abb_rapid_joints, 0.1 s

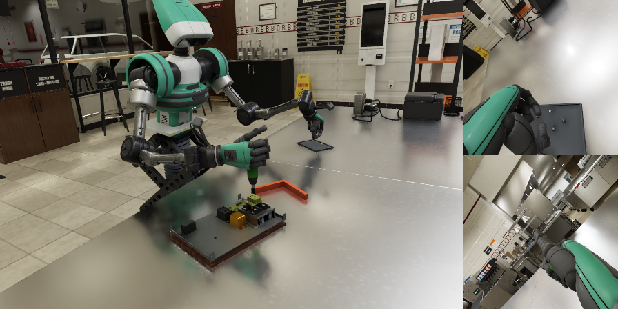R joints 21 33 9 85 114 -34 8, 635 -342 207, 49 87 5, 86 -50 11, 0, tips 66 95 80, 22 45 77, 5 43 76, -11 41 75, -29 45 75. L joints 45 5 -14 78 -27 -112 84, 580 275 37, 0 -1 -100, -7 -100 1, 4, tips 17 -33 106, 18 -62 108, 6 -43 74, -10 -40 66, -21 -39 59. Torso joints 208. Base. Camera 1034 -1159 484, -51 80 -32, 85 52 -6
T_ROB_R: MoveAbsJ [20.6,32.7,9.4,84.9,114.2,-34.2,7.8], vmax, fine, tool0;
T_ROB_R: g_MoveTo 0.0;
T_ROB_R: Set_thumb [65.7,95.0,80.1];
T_ROB_R: Set_index [21.7,45.3,76.9];
T_ROB_R: Set_middle [4.7,43.3,76.0];
T_ROB_R: Set_ring [-11.3,40.9,74.6];
T_ROB_R: Set_little [-28.7,44.7,75.1];
T_ROB_L: MoveAbsJ [44.6,4.9,-13.7,78.1,-26.9,-112.2,84.2], vmax, fine, tool0;
T_ROB_L: g_MoveTo 4.4;
T_ROB_L: Set_thumb [17.4,-33.1,106.0];
T_ROB_L: Set_index [18.0,-61.7,107.8];
T_ROB_L: Set_middle [6.4,-43.3,74.0];
T_ROB_L: Set_ring [-9.7,-39.9,65.8];
T_ROB_L: Set_little [-21.4,-38.5,59.2];
Set_torso [208.4];
Set_base [0.0,0.0,0.0];

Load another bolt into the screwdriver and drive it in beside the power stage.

T_ROB_R: MoveAbsJ [20.6,32.8,9.4,84.9,114.2,-34.1,8.0], vmax, fine, tool0;
T_ROB_R: Set_thumb [64.5,95.2,80.4];
T_ROB_R: Set_index [22.2,46.5,74.3];
T_ROB_R: Set_middle [4.7,44.8,73.0];
T_ROB_R: Set_ring [-11.3,41.0,71.7];
T_ROB_R: Set_little [-28.8,44.8,74.0];
T_ROB_L: MoveAbsJ [44.7,4.8,-13.7,78.1,-26.9,-112.2,84.2], vmax, fine, tool0;
T_ROB_L: g_MoveTo 4.1;
T_ROB_L: Set_thumb [17.5,-32.9,106.1];
T_ROB_L: Set_index [18.0,-61.8,107.8];
T_ROB_L: Set_middle [6.4,-43.2,74.0];
T_ROB_L: Set_ring [-9.8,-39.8,65.8];
T_ROB_L: Set_little [-21.1,-38.6,58.4];
Set_base [0.0,-0.2,0.0];
